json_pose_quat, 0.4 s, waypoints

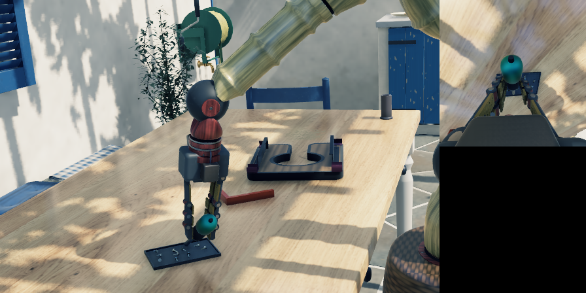R 545 176 79, 18 -7 -98, 74 66 9, 30. Base. Camera 22 1320 591, 36 -89 -26, -93 -36 -8
{"arm": {"position": [0.545, 0.176, 0.079], "rotation": [0.099, 0.411, 0.906, 0.004], "gripper": 0.030}, "base": [0.000, 0.000, 0.000]}

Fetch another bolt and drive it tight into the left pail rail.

{"arm": {"position": [0.547, 0.175, 0.084], "rotation": [0.103, 0.410, 0.906, 0.002], "gripper": 0.000}}
